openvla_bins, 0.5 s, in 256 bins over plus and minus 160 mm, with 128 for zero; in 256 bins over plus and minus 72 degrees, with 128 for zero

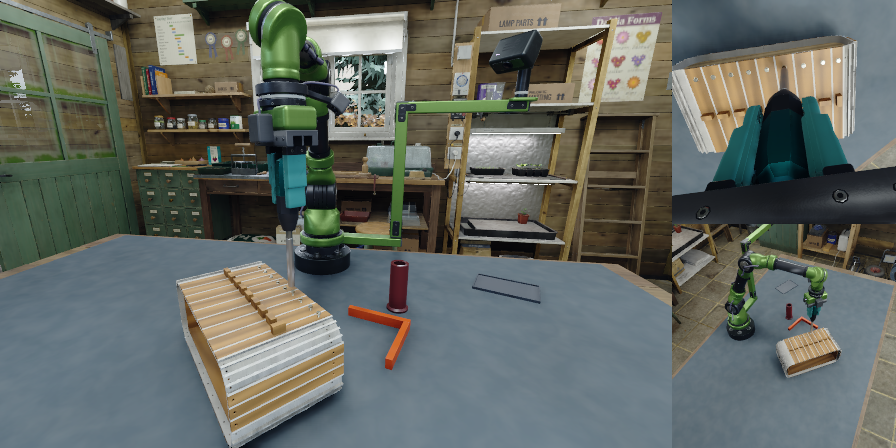R -70 -40 457, 2 96 27, 62 20 -76, 31. Camera 366, 0 -97 -26

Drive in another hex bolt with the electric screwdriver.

129 133 130 128 128 128 1
